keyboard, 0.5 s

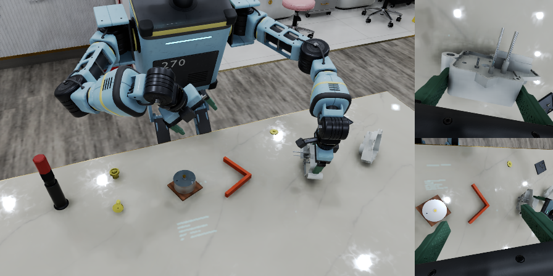R -30 590 747, 40 81 43, 79 -54 28, 110. L 387 824 818, 3 94 33, 12 -33 94, 93. Camera 910, 0 67 75, 100 0 0

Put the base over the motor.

R> d7 f22 s1 k7 q1 j17 L> x10
